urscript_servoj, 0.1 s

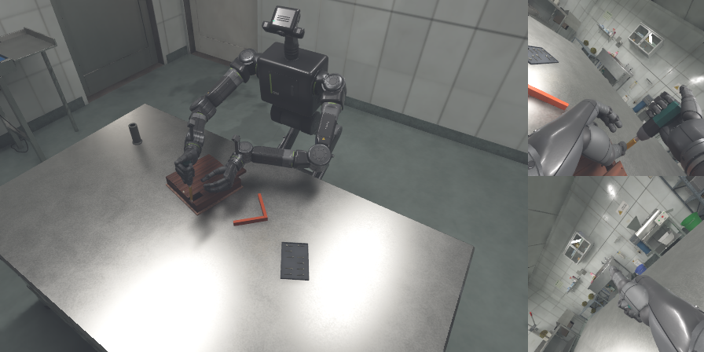R joints 73 13 -55 64 35 -11 107, 755 44 227, 31 95 -1, 95 -31 3, 0, tips 65 95 80, 22 43 68, 5 41 67, -12 40 66, -29 44 67. L joints 66 18 -75 89 157 69 -10, 688 15 118, 82 -56 -14, -56 -83 0, 24, tips 15 -27 124, 23 -66 125, 6 -66 125, -10 -41 66, -21 -39 60. Torso joints 187. Base. Camera 1378 736 1059, -61 -40 -68, -56 83 1
servoj([1.2725, 0.2350, -0.9653, 1.1114, 0.6164, -0.1927, 1.8625]) # right
rq_move(255) # right
set_thumb([0.065, 0.095, 0.080]) # right
set_index([0.022, 0.043, 0.068]) # right
set_middle([0.005, 0.041, 0.067]) # right
set_ring([-0.012, 0.040, 0.066]) # right
set_little([-0.029, 0.044, 0.067]) # right
servoj([1.1598, 0.3178, -1.3148, 1.5460, 2.7401, 1.2068, -0.1712]) # left
rq_move(192) # left
set_thumb([0.015, -0.027, 0.124]) # left
set_index([0.023, -0.066, 0.125]) # left
set_middle([0.006, -0.066, 0.125]) # left
set_ring([-0.010, -0.041, 0.066]) # left
set_little([-0.021, -0.039, 0.060]) # left
set_torso([0.187])
set_base([0.000, 0.000, 0.0000])

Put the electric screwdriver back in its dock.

servoj([1.3001, 0.2399, -0.9536, 1.1363, 0.6281, -0.2345, 1.8660]) # right
set_thumb([0.063, 0.096, 0.080]) # right
set_index([0.023, 0.044, 0.066]) # right
set_middle([0.006, 0.041, 0.064]) # right
set_ring([-0.012, 0.040, 0.064]) # right
set_little([-0.029, 0.045, 0.067]) # right
servoj([1.1597, 0.3187, -1.3150, 1.5487, 2.7399, 1.2079, -0.1713]) # left
set_little([-0.021, -0.040, 0.059]) # left
